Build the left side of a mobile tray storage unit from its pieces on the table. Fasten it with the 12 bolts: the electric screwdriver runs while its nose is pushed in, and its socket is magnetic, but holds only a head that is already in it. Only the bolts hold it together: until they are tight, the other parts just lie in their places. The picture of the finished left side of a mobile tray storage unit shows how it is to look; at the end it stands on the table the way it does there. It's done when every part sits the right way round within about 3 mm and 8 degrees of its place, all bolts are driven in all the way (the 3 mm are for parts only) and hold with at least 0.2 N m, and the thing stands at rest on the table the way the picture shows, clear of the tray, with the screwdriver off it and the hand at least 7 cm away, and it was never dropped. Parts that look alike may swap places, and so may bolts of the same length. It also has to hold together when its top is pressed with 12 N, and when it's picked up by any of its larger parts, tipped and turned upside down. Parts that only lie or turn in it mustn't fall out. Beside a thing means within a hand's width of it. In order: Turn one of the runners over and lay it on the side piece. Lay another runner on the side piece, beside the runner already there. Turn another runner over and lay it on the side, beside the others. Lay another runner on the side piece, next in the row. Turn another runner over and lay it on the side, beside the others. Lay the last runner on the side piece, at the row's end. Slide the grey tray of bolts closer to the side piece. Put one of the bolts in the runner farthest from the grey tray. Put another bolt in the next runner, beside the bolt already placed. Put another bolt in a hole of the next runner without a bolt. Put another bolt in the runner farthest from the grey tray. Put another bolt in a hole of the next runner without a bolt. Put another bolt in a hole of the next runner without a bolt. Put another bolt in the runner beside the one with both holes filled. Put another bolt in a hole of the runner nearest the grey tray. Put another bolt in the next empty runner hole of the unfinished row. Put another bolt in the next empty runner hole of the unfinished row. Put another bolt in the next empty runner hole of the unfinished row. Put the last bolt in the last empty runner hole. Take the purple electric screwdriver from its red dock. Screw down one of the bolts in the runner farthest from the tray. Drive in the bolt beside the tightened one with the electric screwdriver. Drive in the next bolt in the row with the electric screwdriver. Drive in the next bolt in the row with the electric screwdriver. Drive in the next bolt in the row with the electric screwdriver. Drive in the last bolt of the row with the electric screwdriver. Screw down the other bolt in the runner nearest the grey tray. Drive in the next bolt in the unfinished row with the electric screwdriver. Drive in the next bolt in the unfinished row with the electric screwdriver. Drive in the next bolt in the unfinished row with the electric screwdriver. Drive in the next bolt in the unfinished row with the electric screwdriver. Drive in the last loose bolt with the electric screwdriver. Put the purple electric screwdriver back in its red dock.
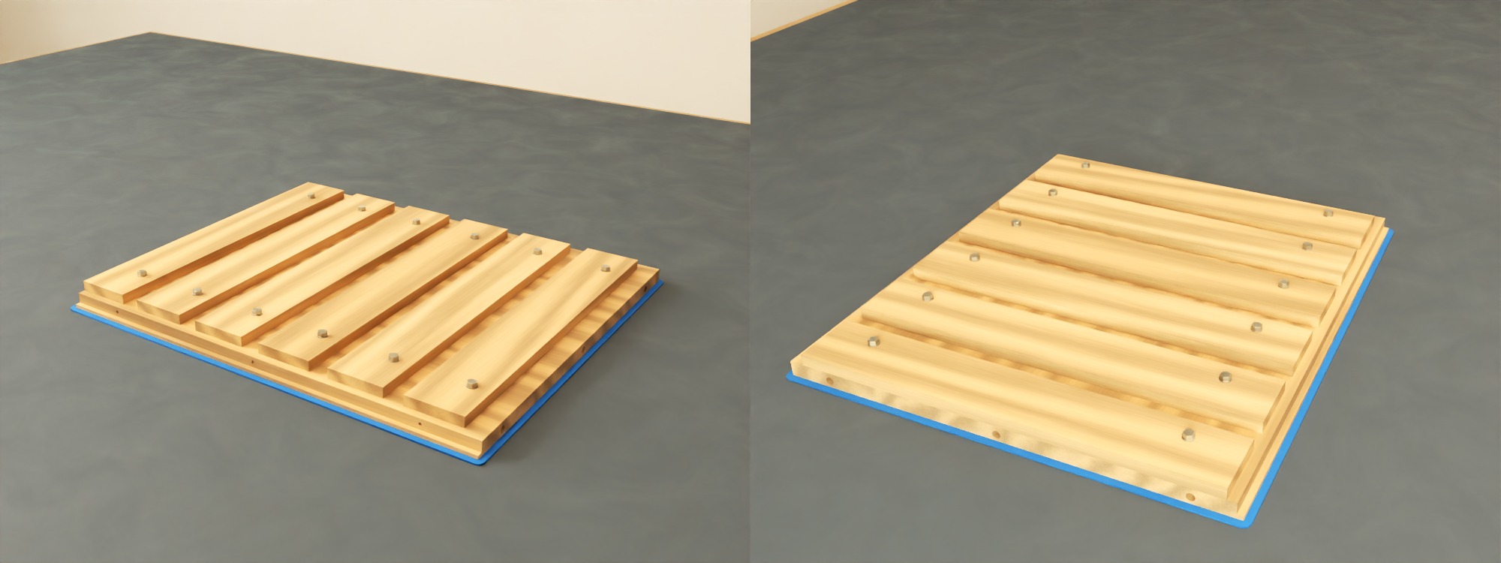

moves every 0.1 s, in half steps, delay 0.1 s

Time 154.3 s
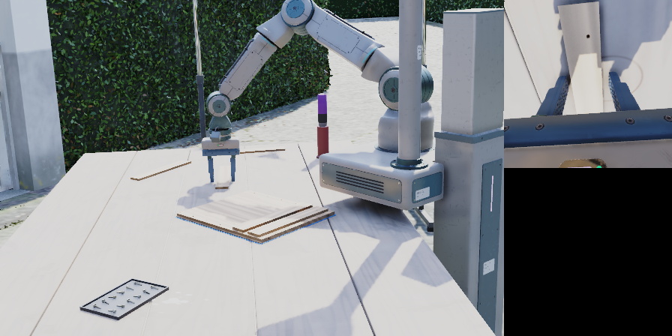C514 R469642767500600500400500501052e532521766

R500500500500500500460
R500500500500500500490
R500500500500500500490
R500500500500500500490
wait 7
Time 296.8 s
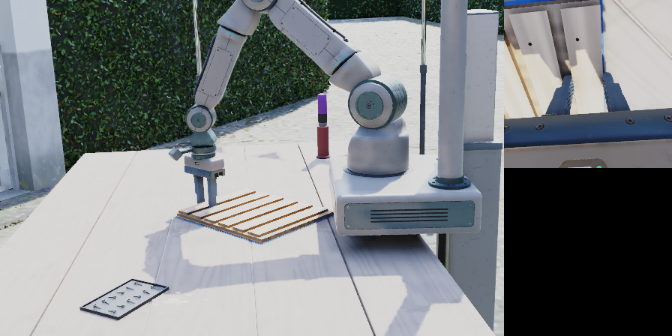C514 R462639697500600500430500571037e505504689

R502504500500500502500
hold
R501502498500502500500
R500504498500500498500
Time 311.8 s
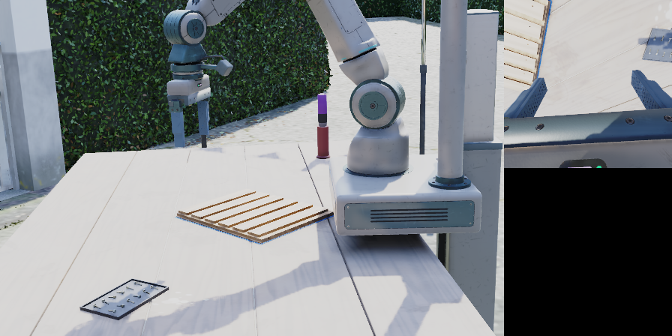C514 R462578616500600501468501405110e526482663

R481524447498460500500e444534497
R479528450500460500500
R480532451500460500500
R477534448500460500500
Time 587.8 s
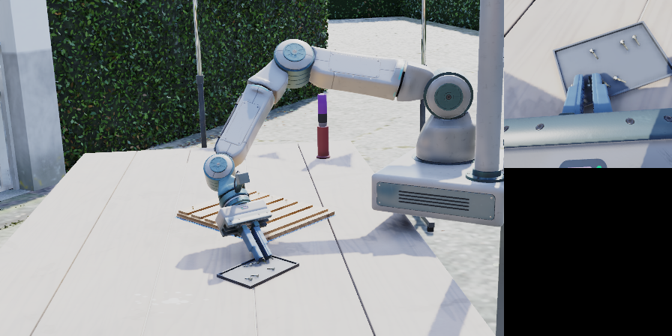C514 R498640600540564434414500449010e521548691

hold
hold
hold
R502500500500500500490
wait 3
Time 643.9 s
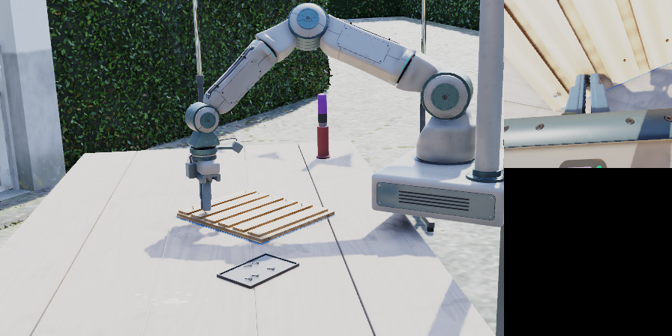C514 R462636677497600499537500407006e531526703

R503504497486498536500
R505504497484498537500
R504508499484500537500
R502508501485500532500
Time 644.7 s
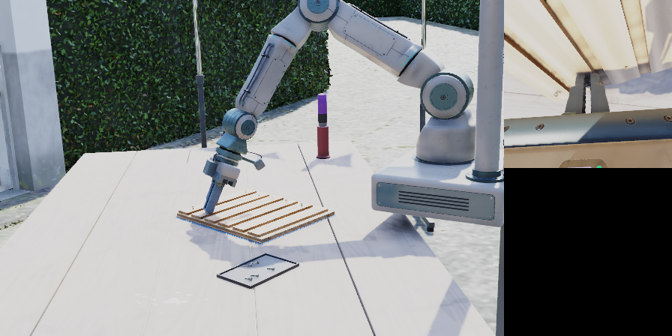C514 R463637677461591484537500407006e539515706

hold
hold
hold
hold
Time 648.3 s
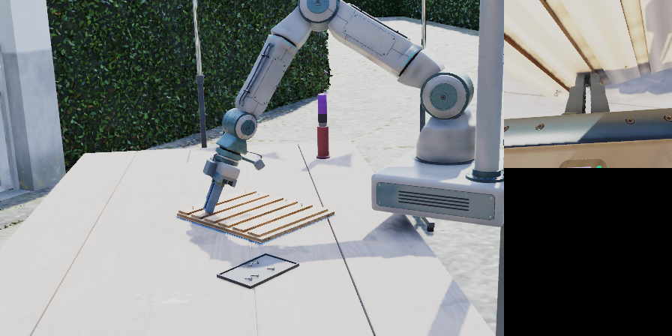C514 R463637677461591484537500407006e539515706

hold
hold
hold
hold
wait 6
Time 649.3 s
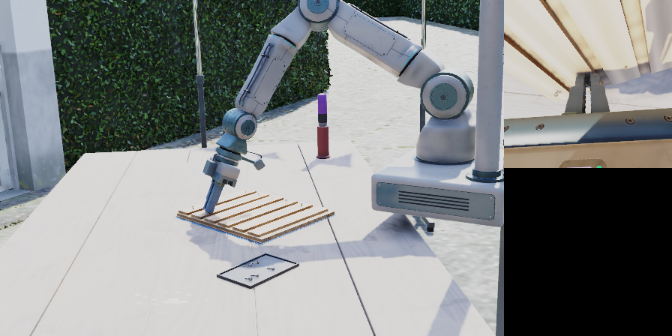C514 R463637677461591484537500407006e539515706

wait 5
R500500500500500500514
R500500500500500500510
hold
hold
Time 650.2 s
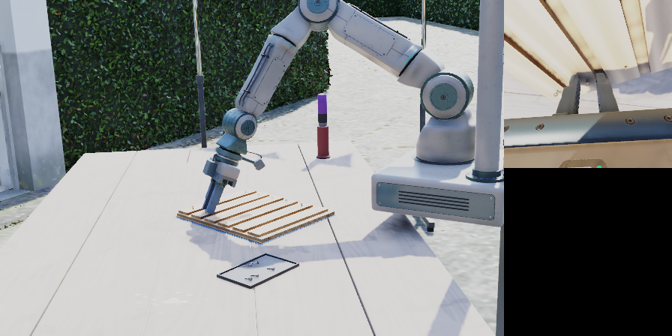C514 R463637677461591485537500407018e539515706

hold
R501486498500498500500
R501468494500496498500
R505456480503488495500
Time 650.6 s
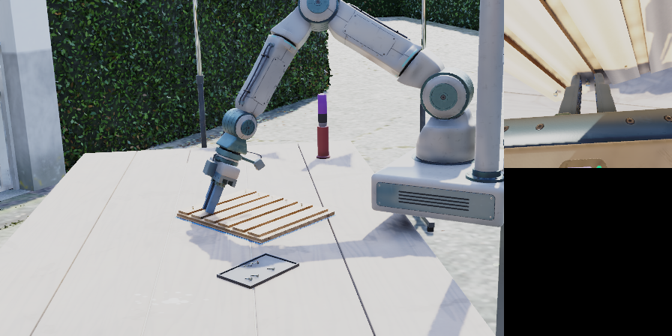C514 R463636677462591484538500407016e539515706

R512456464505480488500
R515468451508472484500
R512484450510468483500
R512496450512466483500
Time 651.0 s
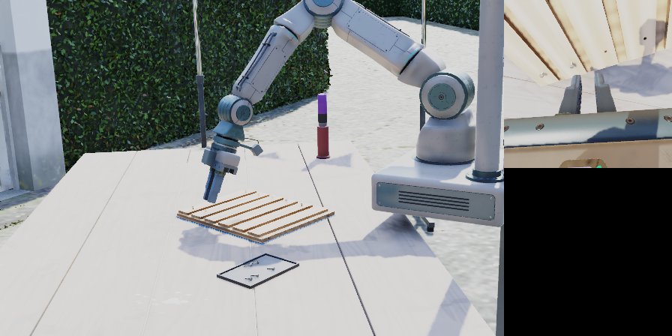C514 R465628671470594483549500413016e542514709

R516498447512466483500
R518496446512466483500
R518498446515466484500e475522473
R514498447515466486500
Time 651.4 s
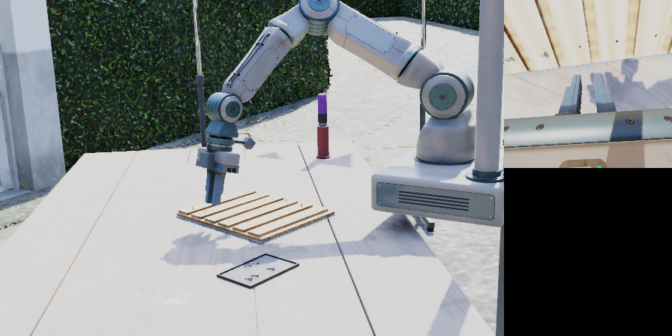C514 R468627660485598486568500427016e537518706

R514498447516466488500
R514498449517466487500
R514498447518466489500
R514498447518466489500
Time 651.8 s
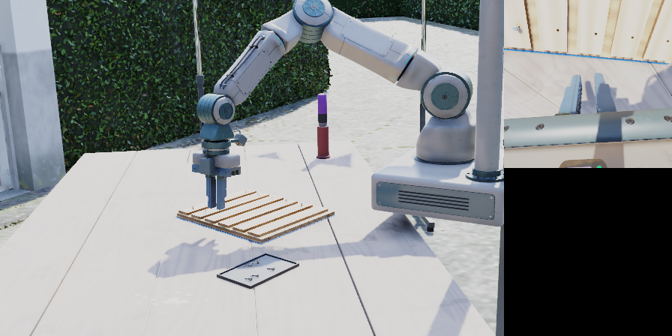C514 R471627648498600497585500448016e531522696

R514496447518466491500
R513496445521466493500
R513498443521466493500
R513500443521466495500
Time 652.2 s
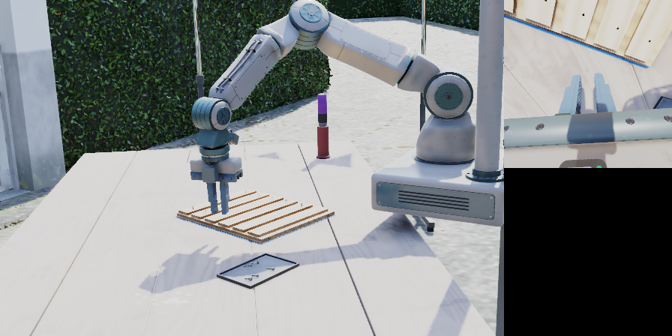C514 R473626639503600508594500466016e529524686

R513500445520466497500
R515500445520466497500
R517500442520466497500
R514498441522466499500
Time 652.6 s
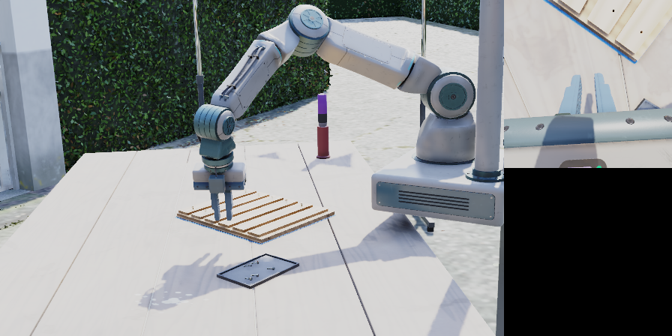C514 R476626627502597523599500490016e527527672

R514496441521466501500
R515496443521466503500
R515500443521466503500e509516436
R515500443522466505500
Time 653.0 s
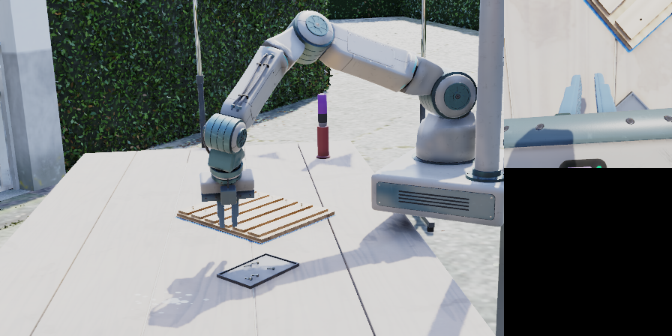C514 R479626615495593537599500514016e528530658

R515498443520466507500
R515496445518466508500
R517496444518466508500
R517498444519466510500
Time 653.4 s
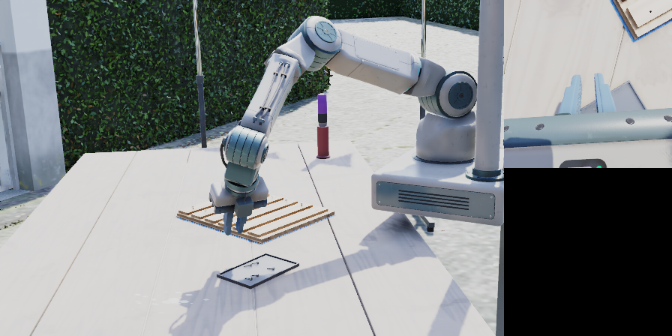C514 R482626604481586547593500537016e531532645

R517498442519466512500
R519498442517466512500
R516500440517466512500
R516504440515466513500
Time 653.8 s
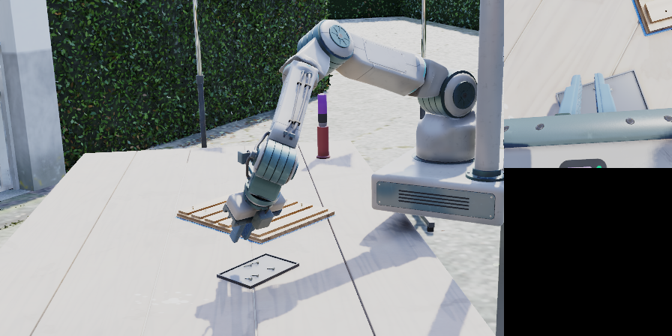C514 R486625592464578551582500558016e536534633

R516510440514466515500
R514526447514468513500e522528457
R513544453512472514500
R507550469509480510500
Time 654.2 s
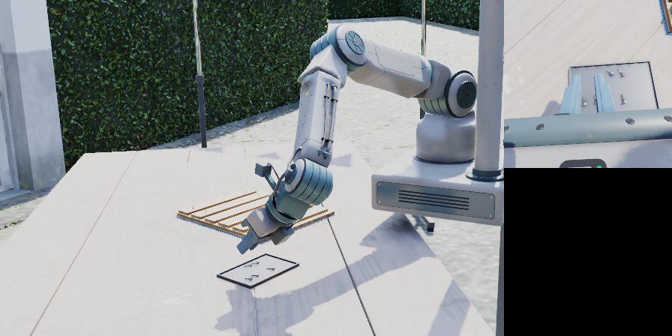C514 R489628581445569548566500575016e542537623

R504542484
R501524498
R498512500
hold
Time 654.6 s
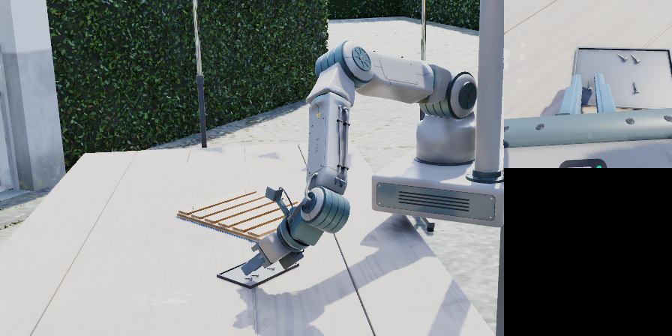C514 R490636577438564546559500581016e544544618

hold
hold
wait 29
R500500502500500500496
R502504501
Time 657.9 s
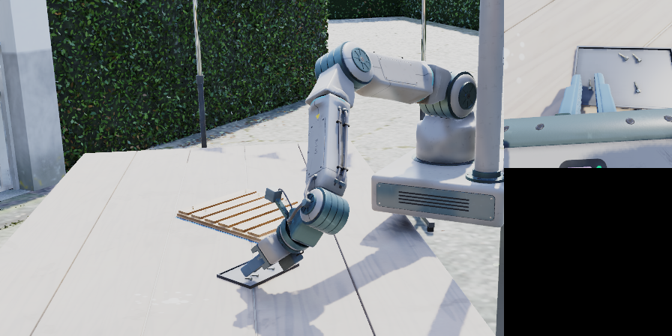C514 R490636576438564545559500581012e544544618

R503508503
R503512503
R500512502
R498512500
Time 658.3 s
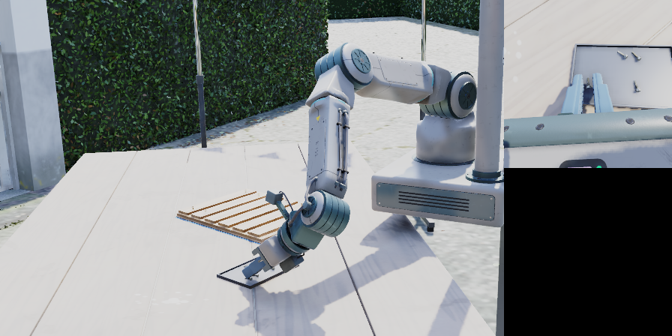C514 R490638577438564545559500581012e544545617

R498508500
R500506500
R502506500
R502508500
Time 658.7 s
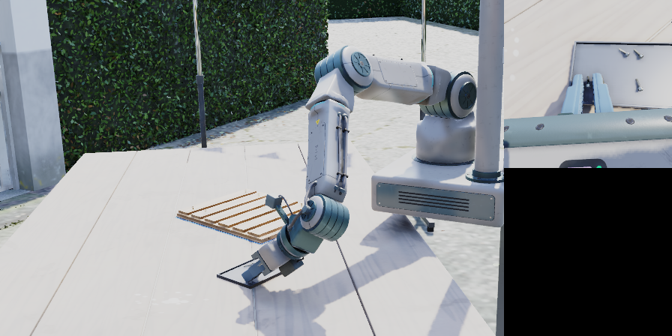C514 R490640577438564545559500581012e543546617

R500500500
R500500502
hold
hold
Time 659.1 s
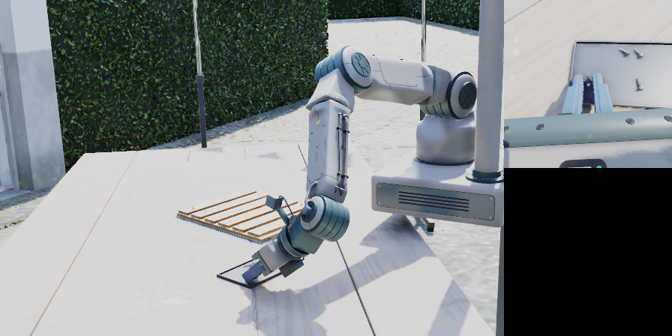C514 R490640577438564545559500581012e544546617

hold
hold
R500500500500500500488
hold
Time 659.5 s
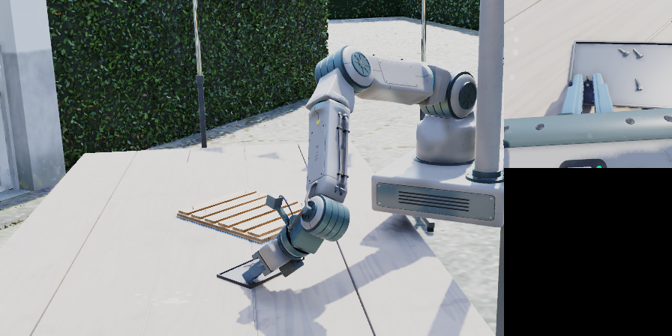C514 R490640577438564545559500581011e544546617

hold
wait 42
R500492500
R498474500
R502450508498498499500
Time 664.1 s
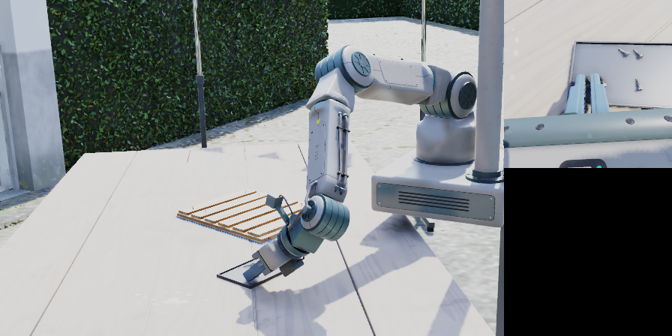C514 R490639577438564545559500581006e544546617

R511430526495498495500
R523430550493496489500
R535452574490494484500
R541476593486492479500e487410598
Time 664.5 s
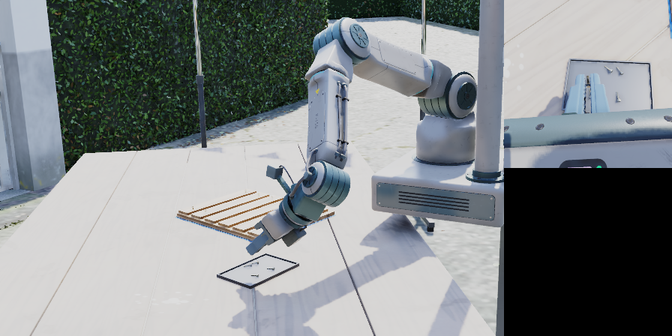C514 R493626583440568541557500582006e543532624

R545490600486490477500
R546494602486490475500
R551498599486490475500
R551498599486490475500e509438603
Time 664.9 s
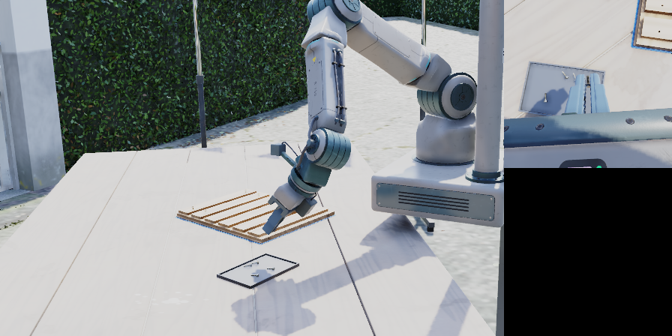C514 R502624603449581530551500586006e542515644

R550500603487490474500
R545502606487490474500
R544502604487490474500
R546502602487490474500
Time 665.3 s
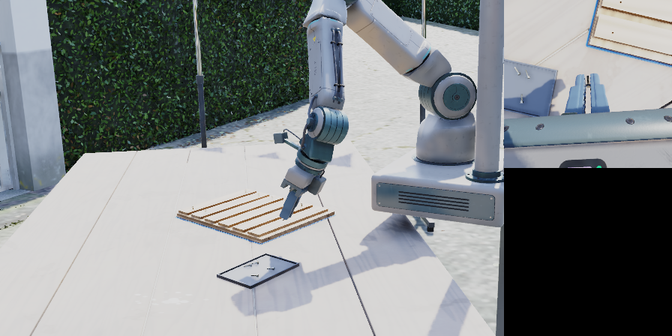C514 R512624623462590519545500589006e545503664

R548502601489490474500e533466599
R548500601489490474500
R548498603489488474500
R550498603489488474500
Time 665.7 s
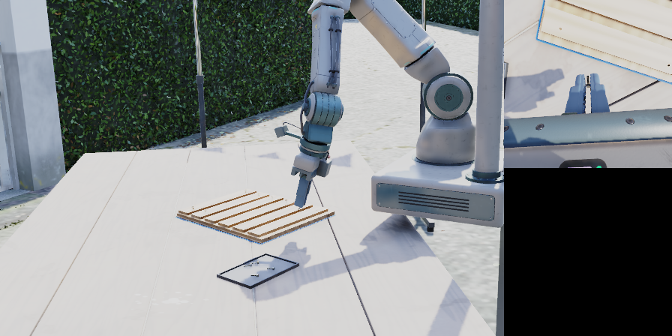C514 R521624644477597509538500592006e552496683

R548500603489490474500
R545504598491490473500
R538516587492490475500
R530528571495492479500
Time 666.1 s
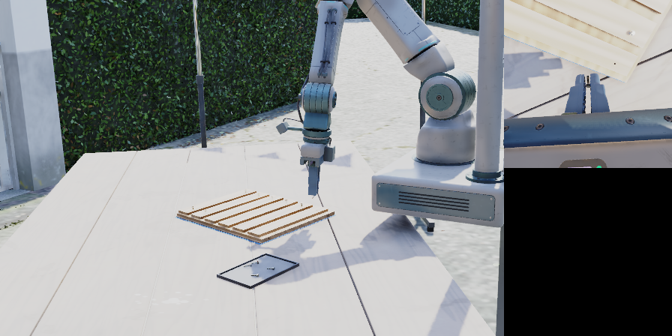C514 R531624664494600502531500595006e561493703

R517536545497494488500e484534553
R507532521499498494500
R501520506
hold
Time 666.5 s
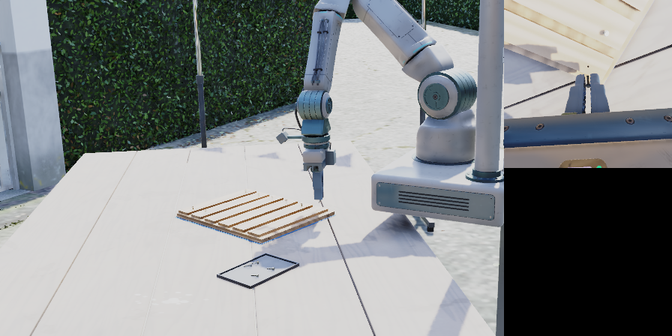C514 R534631672502600499529501596006e559499715

hold
hold
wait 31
R499506502
R497512505
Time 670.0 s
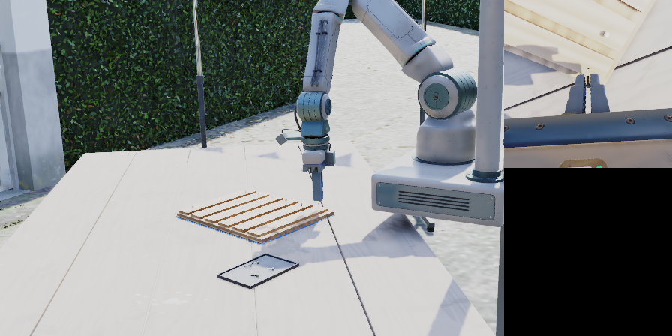C514 R534631672502600499529500596006e559500715

R493518506
R491518504
R493514504
R496510501
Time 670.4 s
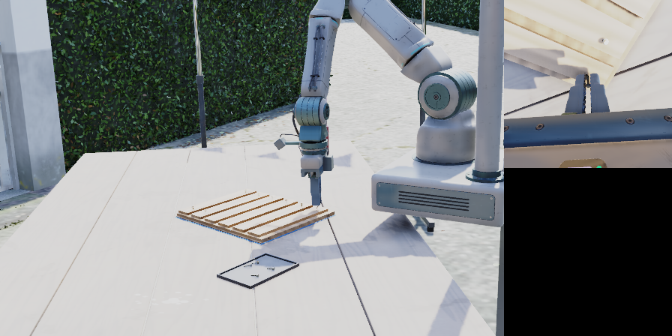C514 R532634673503600499529500596006e556502716

R500506498
R503504495
R504504493
hold
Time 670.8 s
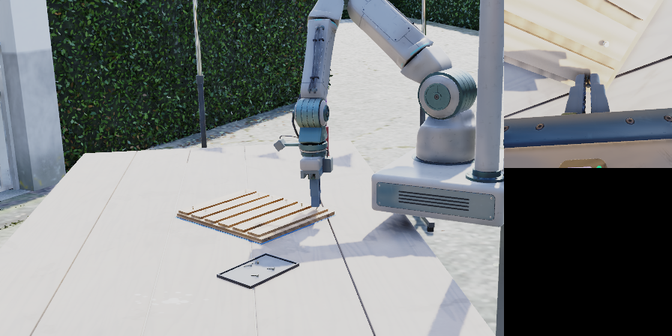C514 R532635673502600499529500596006e555502715

R504504499498500490500
R501502504494500477500
R499502504489500466500
R497502505488500462500
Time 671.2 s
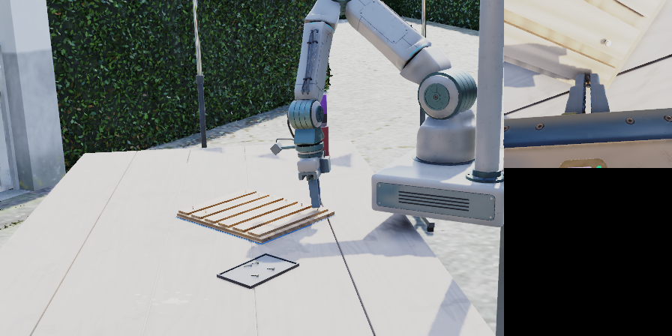C514 R532635673512599497528499596006e554506719

R497504503488500462500
R496506501488500462500
R498504500491500473500
hold
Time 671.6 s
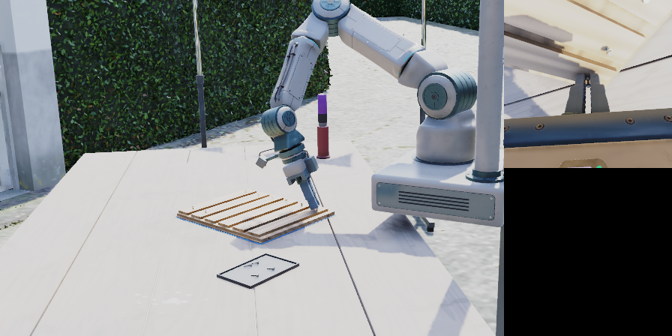C514 R532636673538592489529500596006e549520730

R500500500500500498500
R500500500
hold
hold
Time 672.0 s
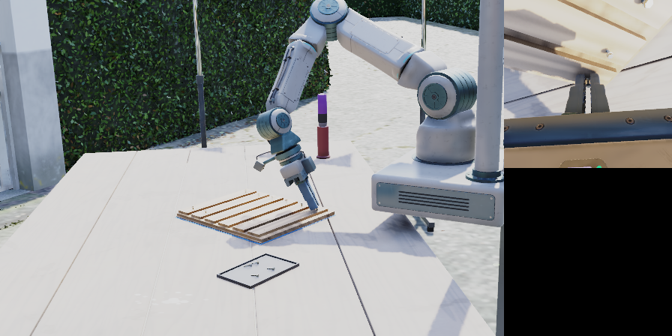C514 R531636673540591488528500596006e548523731

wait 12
R500500500500500500514
R500500500500500500510
hold
R498486499
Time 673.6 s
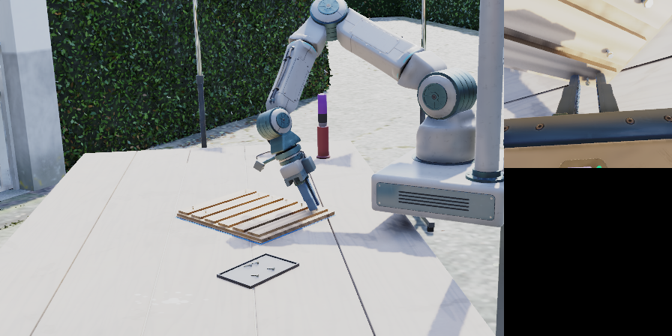C514 R531636673540591488528500596016e548523731

R494468493500500502500
R485456473503502512500
R474456447507504521500
R466470422510506531505
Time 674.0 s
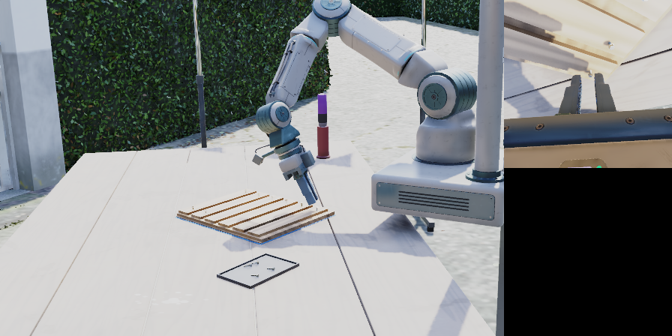C514 R530631671537592488529500596016e550519729

R459486407511506534500
R458496403513506536500
R456496406513508538497
R460498405513508538500
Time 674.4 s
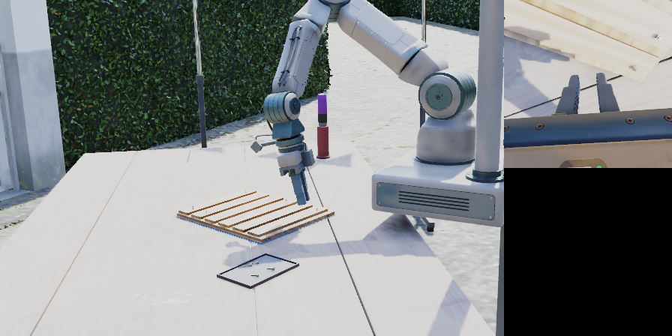C514 R523627654516599495533500594021e547509711

R464498404513508538500
R463498402513506538500e498480367
R464494406513506538500
R463494408515508537500
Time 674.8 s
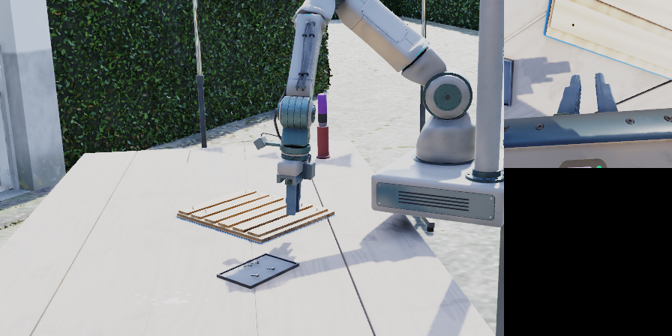C514 R515627634490599504538500593018e545502685

R460494407515508537500
R458494405517508537500
R461494409517508535500
R462494406517508535500
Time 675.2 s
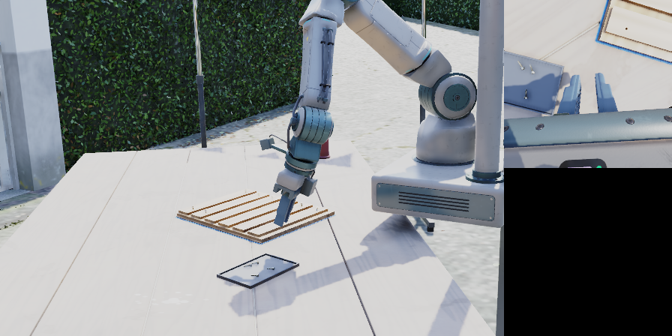C514 R507626616466593516542500591018e545504660

R462496404517508537500
R460500405519508536500
R460504405519508536500e504578392
R465520416518506531500
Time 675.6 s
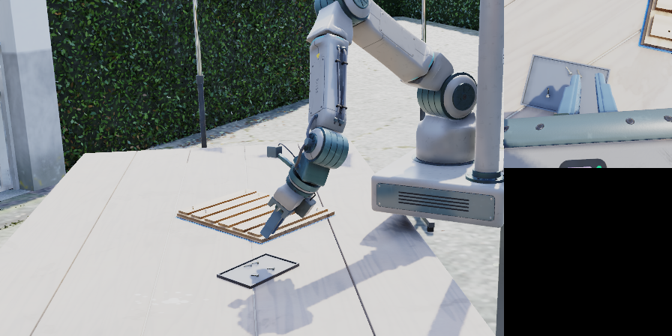C514 R498625594444577530548500588018e546518633

R473542431514504525500
R485554456510504516500
R495552481
R500534498
